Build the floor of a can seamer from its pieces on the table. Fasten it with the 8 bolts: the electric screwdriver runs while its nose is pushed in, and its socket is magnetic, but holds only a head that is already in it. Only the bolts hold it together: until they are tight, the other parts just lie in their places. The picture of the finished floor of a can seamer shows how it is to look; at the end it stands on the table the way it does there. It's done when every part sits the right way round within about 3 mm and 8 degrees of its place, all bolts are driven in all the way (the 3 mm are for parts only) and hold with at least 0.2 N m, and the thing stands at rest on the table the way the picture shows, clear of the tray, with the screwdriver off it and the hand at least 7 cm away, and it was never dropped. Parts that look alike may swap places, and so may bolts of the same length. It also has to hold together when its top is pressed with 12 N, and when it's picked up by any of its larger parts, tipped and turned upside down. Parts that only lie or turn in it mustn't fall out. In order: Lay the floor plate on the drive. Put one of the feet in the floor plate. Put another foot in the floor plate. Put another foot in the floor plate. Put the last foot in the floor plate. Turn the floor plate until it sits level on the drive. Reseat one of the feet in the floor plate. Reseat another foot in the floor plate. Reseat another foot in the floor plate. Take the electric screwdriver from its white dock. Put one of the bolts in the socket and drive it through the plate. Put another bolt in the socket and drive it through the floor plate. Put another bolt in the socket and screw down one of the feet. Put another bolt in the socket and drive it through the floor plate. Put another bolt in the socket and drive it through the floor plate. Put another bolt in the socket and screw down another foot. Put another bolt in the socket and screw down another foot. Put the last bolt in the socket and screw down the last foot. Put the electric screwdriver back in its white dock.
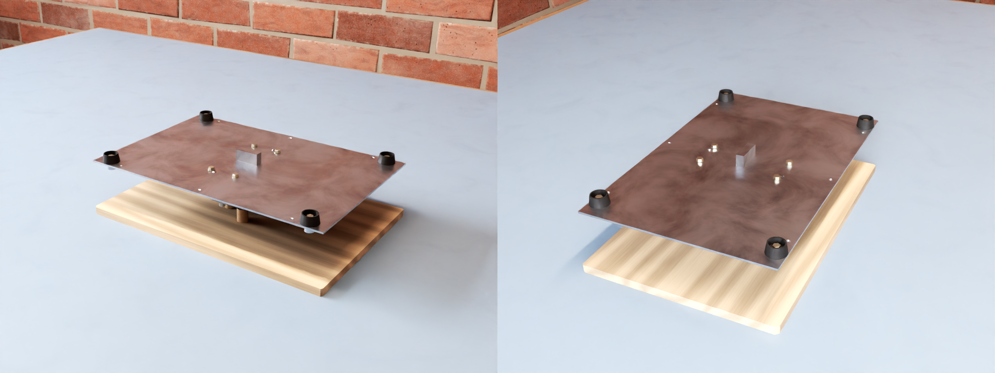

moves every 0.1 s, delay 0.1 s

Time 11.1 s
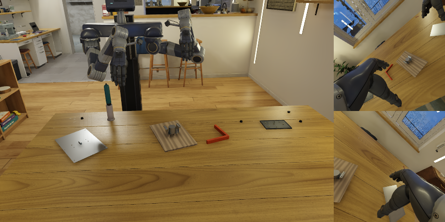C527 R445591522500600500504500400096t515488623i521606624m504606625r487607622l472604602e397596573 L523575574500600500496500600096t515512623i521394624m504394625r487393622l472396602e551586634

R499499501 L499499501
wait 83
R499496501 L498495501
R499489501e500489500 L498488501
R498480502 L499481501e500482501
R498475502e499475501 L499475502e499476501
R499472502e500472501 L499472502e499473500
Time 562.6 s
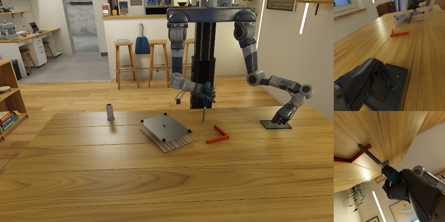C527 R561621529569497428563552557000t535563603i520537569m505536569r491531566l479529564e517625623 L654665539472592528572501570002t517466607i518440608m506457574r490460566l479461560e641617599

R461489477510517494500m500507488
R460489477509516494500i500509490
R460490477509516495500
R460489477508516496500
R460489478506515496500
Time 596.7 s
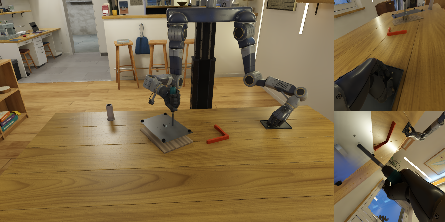C527 R508619499511512401596523513000t535563603i520537569m505536569r491531566l479529564e512624608 L649670542472592528572501570001t518465606i518441608m506457574r490460566l479461560e638619602

hold
hold
Lt499496500i500504500
Ri500508489r499511484 Li500505500
hold
Rl498512484 Li500504501
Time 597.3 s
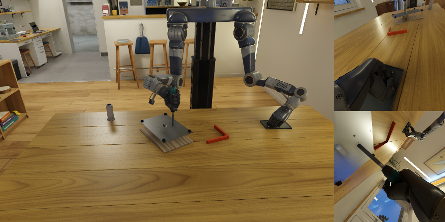C527 R508619499511512401596523513000t535563603i520537569m505536569r491531566l479529564e512624608 L649670542472592528572501570000t518462605i519444607m506457574r490460566l479461560e638619602

Li500504501
L499502502t499499501
Ri501507488 L500501502t500501500i500501500
L500499502t500498499i501503498m500499498r500500498l500500498
L500497502t500497499i501504498m500500497r500500497
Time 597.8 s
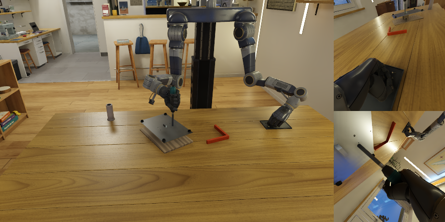C527 R508619499511512401596523513000t535563603i520537569m505536569r491531566l479529564e512624608 L649670542472592528572501570000t518461606i519448608m506457574r490460566l479461559e638619602

L500493501t500497499m500500497l501500497
L500491501m500500497r500500497
Lt500496498i500504498m500500497r500500497l501499497
Lm500500497
Ri501507488 Lm500500497r500500497l500500498
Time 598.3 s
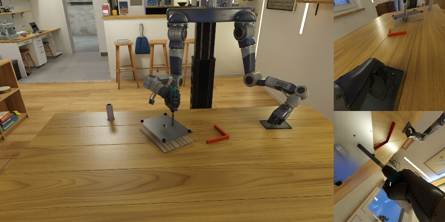C527 R508619499511512401596523514000t535563603i520537569m505536569r491531566l479529564e512624608 L649667542472592528572501570000t517461606i519448608m506457569r490460561l479460555e638620603

Lt501496498m500500497l500500498
Lm500500497r500499498
Lm500499498
Rl499512484 Lm500499498r499499499l500499499
Lr499499499
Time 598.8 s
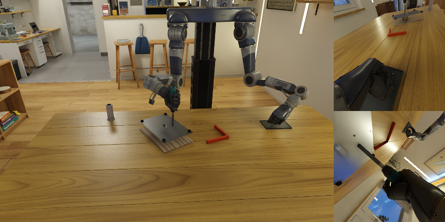C527 R508619499511512401596523514000t535563603i520537569m505536569r491531566l479529564e512624608 L649667542472592528572501570000t518461606i519449608m506456565r491459558l479460553e638620603

L497499500
L489499495r500499499l500499499
R499498501 L479499489r500499499
R499491501 L469499483
R502482502500499500500 L464499480
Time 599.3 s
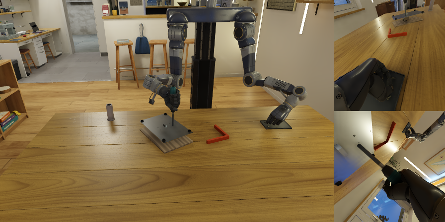C527 R508619499511512401596523514000t535563603i520537569m505536569r491531566l479529564e512624608 L643667539472592529572501570000t518461606i519449608m506456564r490458557l478458552e635620602

R510476506500496500500 L463498480500501500500
R519479511499493501500m500506486 L466500482
R530490516499490502500 L477505487
R538502520498488502500 L488509494
R541508522497486503500 L496509499
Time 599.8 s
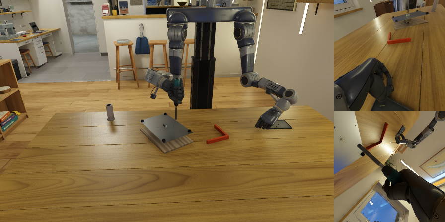C527 R518611504523511403594525525000t535563603i520537569m505536569r491531566l479529564e513624610 L626669529472591529573500569000t518461606i519449608m506456564r490458557l478458552e632620600

R541509524496486504500 L499506501
R540509524495486504500 L500503501
R538509524495486504500
R537509523494485505500l498512485
R538509523493484505500
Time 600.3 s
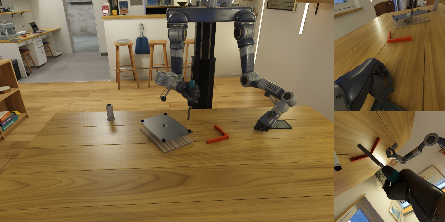C527 R541616517546504411582535545000t535563603i520537569m505536569r491531566l479529564e516625619 L626671529472592529572501569000t518461606i519449608m506456564r490458557l478458552e632620600

R538509524492484506500
R537508525490484506500
R537509526489483506500
R537509526488482507500l498511483
R536510525487481507500
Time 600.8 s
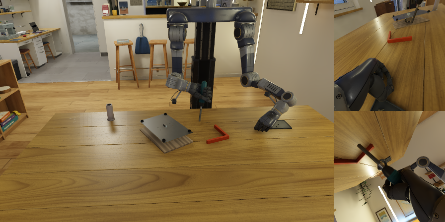C527 R563621530571495430561553558000t535563603i520537569m505536569r491531566l479530565e516625625 L626671529472592529572501569000t518461606i519449608m506456564r490458557l478458552e632620600

R535510525486481507500
R535511525485480508500 Lt500496498
R534511526484478508500
R533512526483477507500
R532514525483477506500l499511482
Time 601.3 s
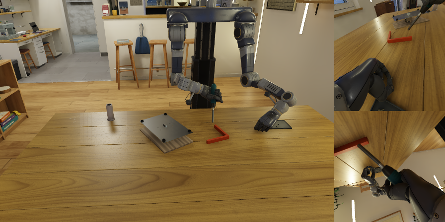C527 R583627545593490464530577556000t535563603i520537569m505536569r491531566l478530565e515625623 L626671529472592529572501569000t518461606i519449608m506456564r490458557l478458552e632620600

R530515524483476506500
R528515522482475505500
R526517520482475503500
R525518519483475502500
R523520517483475501500
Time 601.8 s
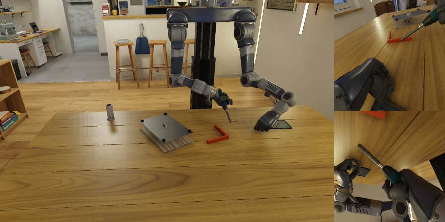C527 R599637559599493513503594534000t535563603i520537569m505536569r491531566l479530565e515624613 L626671529472592529572501569000t518461606i519449608m506456564r490458557l478458552e632620600

R521522516483475500500r499512485
R515525518484474499500l498510482
R510526519486476498500
R507525512491484498500
R507523502495491499500l499511481
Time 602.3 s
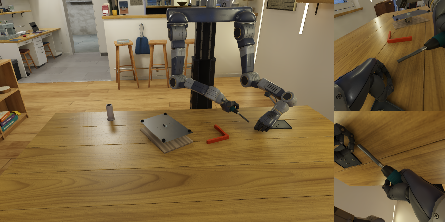C527 R608650570583499556497600506000t535563603i520537569m505536569r491531566l478530565e518622602 L626671529472592529573501569000t518461606i519449608m506456564r490458557l478458552e632620600

R506518497
R505512495
R504508497
R502505498
R500502499499500501500
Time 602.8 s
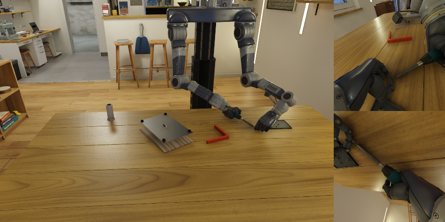C527 R611658569580500561498600503000t535563603i520537569m505536569r491531565l479529564e520621597 L626671529472592529572501569000t518461606i519449608m506456564r490458557l478458552e632620600

L500500501
hold
Rr498512486
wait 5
R500500501500501501500
hold
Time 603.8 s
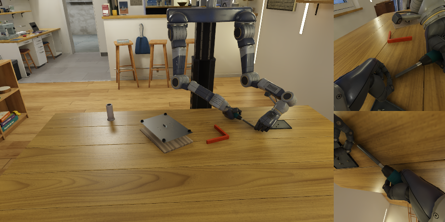C527 R611659568579501561497600502000t535563603i520537569m505536569r491531566l479529564e520621597 L626671529472592529573501569000t518461606i519449608m506456564r490458557l478458552e632620600

Ri501508489
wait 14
Lt500495498i501504497
R500499499 Lt500490495i502509494m500500501r500500501l500501501
R502498497 Lt501484490i503514489
R503498497l499511481 Lt502482489i504516488r500499500
R502499498 L500500501m500500499r500499499l500499499
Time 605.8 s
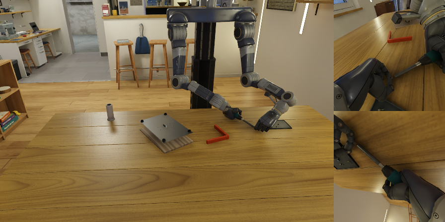C527 R611659567580501560497600502000t535563603i520537569m505536569r491531566l479529564e520620596 L626671529472592529572500569000t518461606i519449608m506456565r490458558l478459552e632620600

R501500498
R501500498 Li504517487r500500499
R502500499 Lm500499499r500500499
R502501499
R503501498
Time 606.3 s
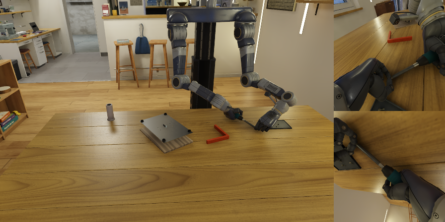C527 R612659566580501560497600501000t535563603i520537569m505536569r491531566l479529564e521620595 L626671529472592529572500569000t518461606i519448608m506455563r490457556l478458551e632620599

R504502497
R504502497
L498501502
hold
hold
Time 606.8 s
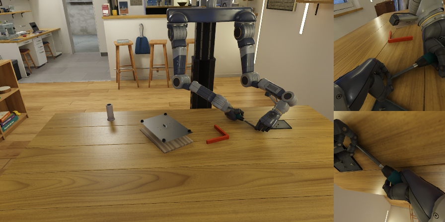C527 R614660566581502559497600501000t535563603i520537569m505536569r491531566l479529563e522620594 L626670529472592529572501569000t517460606i519448608m506455563r490457556l478458551e632619599

R500499500
R498498502
R497498502
R497498501m501506486
Rr499511485
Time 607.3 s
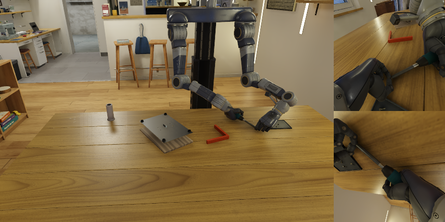C527 R613659566580502559497600501000t535563603i520537569m505536569r491531566l479529563e521620595 L626670529472592529572501569000t517460606i519448608m506455563r490457556l478458551e632620599

Rl498512483
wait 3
Rl499512483
Rm500506486
hold
Ri500508489l499512484
R498499503
R495498506
R494499507
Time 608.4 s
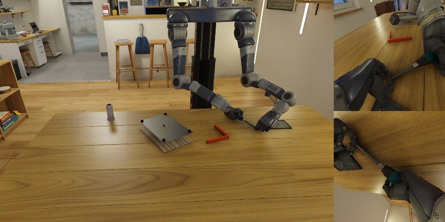C527 R612659567580501560497600502000t535563603i520537569m505536569r491531566l479529564e520620596 L626670529472592529572501569000t517460606i519448608m506455563r490457556l478458551e632620599

R495500506
Lt504483489
Ri501508489
R499500501l498512484
hold
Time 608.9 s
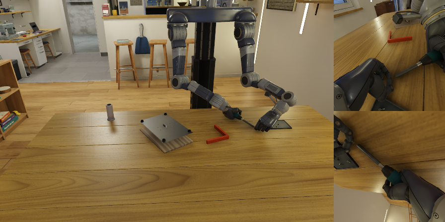C527 R611659568580501560497600501000t535563603i520537569m505536569r491531566l479529564e520621597 L626671529472592529572501569000t517460606i519448608m506455563r490457556l478458551e632620599

hold
R499499501l499512485
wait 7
Ri502507489
hold
hold
hold
Rl498512484
Ri501507489
hold
hold
hold
hold
Ri500507488
hold
hold
R500499500
R502498498
R504498496
R503499496
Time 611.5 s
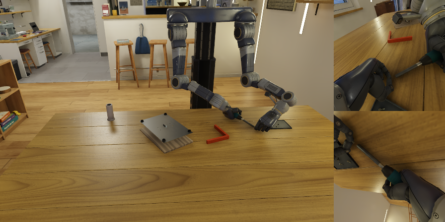C527 R611659568580501560497600502000t535563603i520537569m505536569r491531566l479529564e520620596 L626671529472592529572501569000t517460606i519448608m506455563r490457556l478458551e632620599

R502499498
R501500499 Lt504483489
R501500499
R502500499
R503501499500500501500i501507488
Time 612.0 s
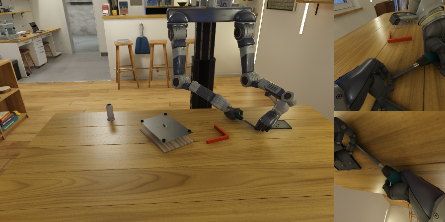C527 R613659566580501560497600502000t535563603i520537569m505536569r491531566l479529564e521620594 L626671529472592529572501569000t517460606i519448608m506455563r490457556l478458551e632620599

R503502498
R504502497
R503501497
Re506498497
Lt504483489
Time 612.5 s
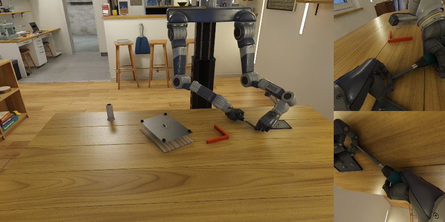C527 R614660565580502559497600501000t535563603i520537569m505536569r491531566l479529564e522619594 L626671528472592529572501569000t517460606i519448608m506455563r490457556l478458551e632619599

Rl499512485
R498499502
R496498503
R496498502
hold
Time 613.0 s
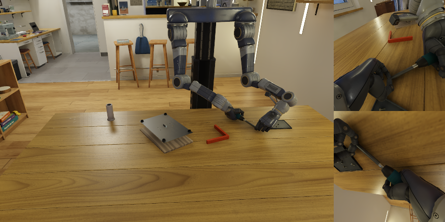C527 R613659566580502560497600501000t535563603i520537569m505536569r491531566l479529564e522620595 L626671529472591529572500569000t518460606i519449608m506455563r490457556l478458551e632619599

R498499501
hold
hold
L499501502
hold
hold
hold
Rl498511484
hold
hold
hold
Rl499512484
hold
hold
Rm501506485
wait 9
Rr499511484
hold
Rm500506485
hold
hold
hold
hold
hold
hold
hold
Rl498511484
Ri502507489r499511485
hold
hold
hold
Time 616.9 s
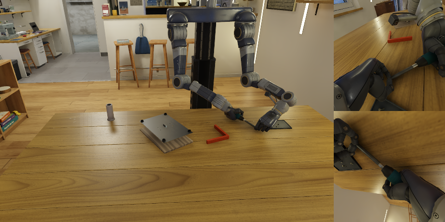C527 R613659566580502560497600501000t535563603i520537569m505536569r491531566l479529564e522620595 L626671529472592529572501569000t518460606i519449608m506455563r490457556l478458551e632620600

Ri501507489
hold
Rl499512484
hold
hold
Ri500507489
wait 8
Rl498511484
hold
hold
hold
hold
hold
Ri501507489r498511485
hold
hold
hold
Rl499512484
Rr499511485
hold
hold
hold
Lt502488493i502512492
Lt501496498i501504498
Lt500501500i500499500
Lt500503500i500498500
Lt499504500i499496500
